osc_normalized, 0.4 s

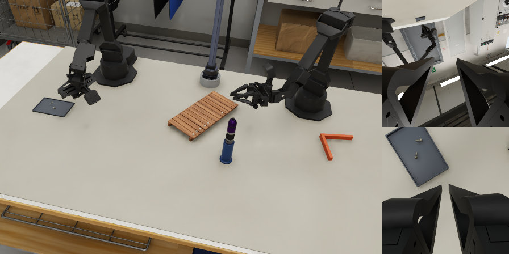R 362 -507 77, -24 -36 -90, -88 48 4, 11. L 333 134 196, 34 -94 1, 91 33 26, 36. Camera 1261 138 887, -72 -12 -69, -21 98 4

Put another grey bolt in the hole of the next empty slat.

[0.090, -0.471, -0.111, -0.207, 0.065, -0.082, 0.67, 0.000, 0.000, 0.000, 0.000, 0.000, 0.000, -0.08]
